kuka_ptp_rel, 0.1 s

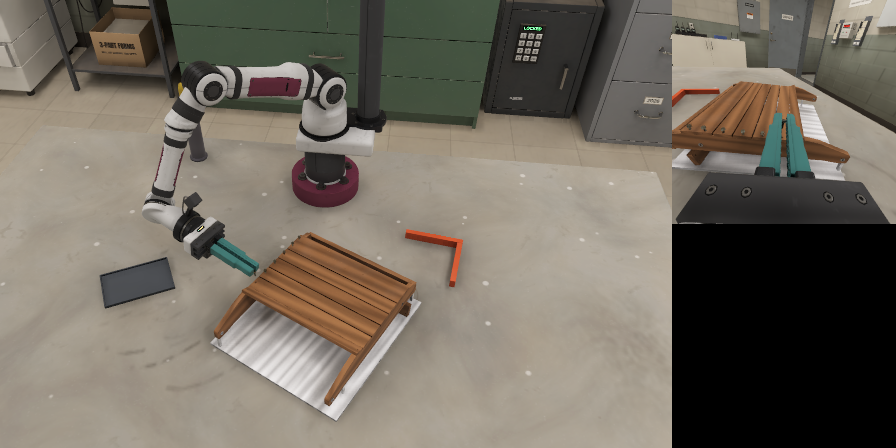R joints 45 63 91 33 109 -11, 406 -90 119, 43 89 -16, 90 -43 1, 6. Camera 1176 185 997, -72 -10 -69, -13 99 0

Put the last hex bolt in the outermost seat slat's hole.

PTP_REL {A1 0.00, A2 0.36, A3 -0.16, A4 0.06, A5 -0.10, A6 -0.13}
GRIP(0.3)
